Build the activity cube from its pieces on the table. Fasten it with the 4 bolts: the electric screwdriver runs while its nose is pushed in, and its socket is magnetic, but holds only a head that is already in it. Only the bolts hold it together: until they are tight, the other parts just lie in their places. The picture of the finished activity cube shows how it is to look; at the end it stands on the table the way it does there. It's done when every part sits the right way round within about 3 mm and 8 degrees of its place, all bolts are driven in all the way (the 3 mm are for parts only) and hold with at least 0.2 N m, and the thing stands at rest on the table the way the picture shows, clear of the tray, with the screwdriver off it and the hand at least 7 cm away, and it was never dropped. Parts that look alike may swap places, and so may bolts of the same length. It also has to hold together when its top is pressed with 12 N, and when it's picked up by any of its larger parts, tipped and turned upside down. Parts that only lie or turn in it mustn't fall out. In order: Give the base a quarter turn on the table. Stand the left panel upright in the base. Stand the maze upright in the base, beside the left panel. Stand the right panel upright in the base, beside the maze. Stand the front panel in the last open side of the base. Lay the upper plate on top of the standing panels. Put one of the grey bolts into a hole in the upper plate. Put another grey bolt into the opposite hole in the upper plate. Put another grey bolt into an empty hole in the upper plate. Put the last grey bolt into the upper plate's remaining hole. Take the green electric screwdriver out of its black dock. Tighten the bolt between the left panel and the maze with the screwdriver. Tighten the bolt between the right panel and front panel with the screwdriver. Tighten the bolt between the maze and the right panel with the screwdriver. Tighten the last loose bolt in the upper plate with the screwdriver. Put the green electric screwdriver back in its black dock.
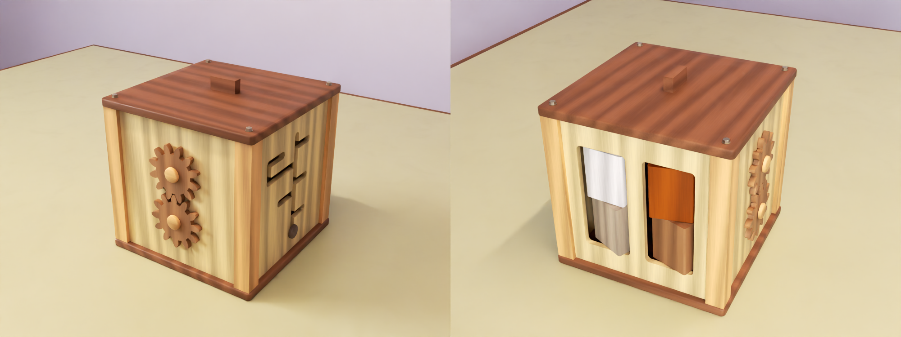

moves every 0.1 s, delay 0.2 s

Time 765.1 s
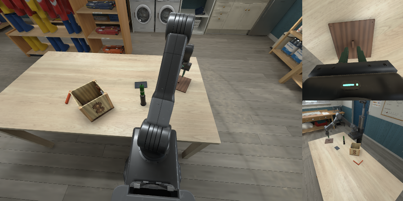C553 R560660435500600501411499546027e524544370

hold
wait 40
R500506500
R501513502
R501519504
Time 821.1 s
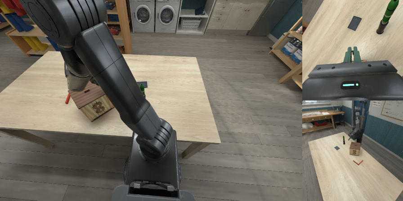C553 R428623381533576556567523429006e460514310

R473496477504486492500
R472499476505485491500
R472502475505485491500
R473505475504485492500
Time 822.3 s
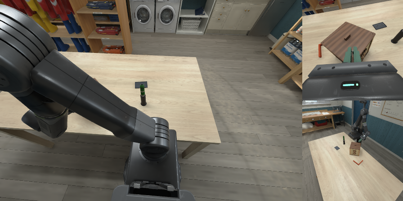C553 R393629347508553584600501490006e439523291

hold
hold
R501500501
hold
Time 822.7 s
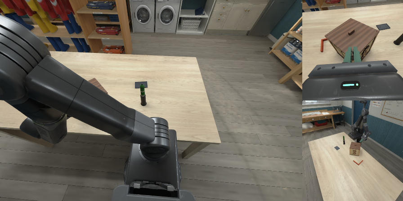C553 R391630345505553585600499495006e438524289

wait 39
R501500500
R500502499500500501500
R499504499500500502500
R500504499500501502500
R501504499
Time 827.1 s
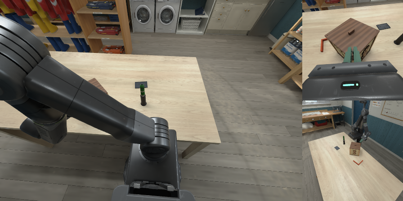C553 R391631345505553585600500495006e437524289

R501504500
R501503501
R501501502
R501501502
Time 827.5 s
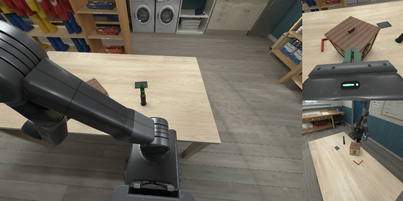C553 R390633344505552585600501494006e436525289

R501501503
hold
R501500502
R501499502504500500500
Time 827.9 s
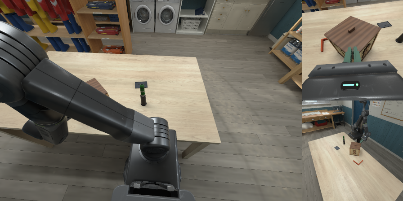C553 R390633345505553585600501494006e435526290

R501499500511500500500
R501499499516500499500
R501500498518500499500
R501500497519500499500
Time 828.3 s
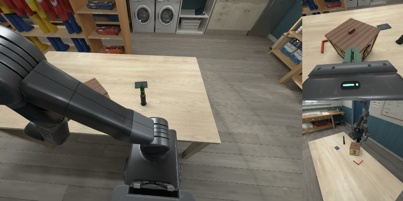C553 R390633345505540591600502494006e430530288

R501499497519500499500
R501499497515500499500
hold
R501500500502500500500
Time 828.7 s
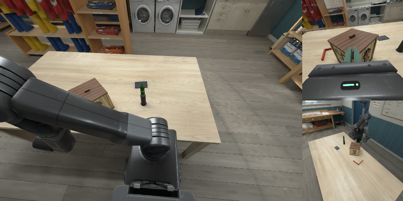C553 R391633343506517598600501494006e420540285

hold
hold
hold
hold
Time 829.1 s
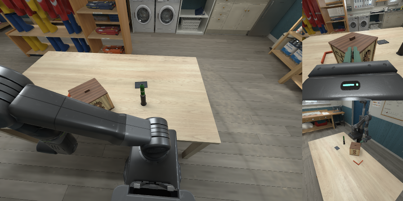C553 R390633343506513599600501494006e419541284

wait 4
R501501500
R501502500
R501503500
hold
R501502500
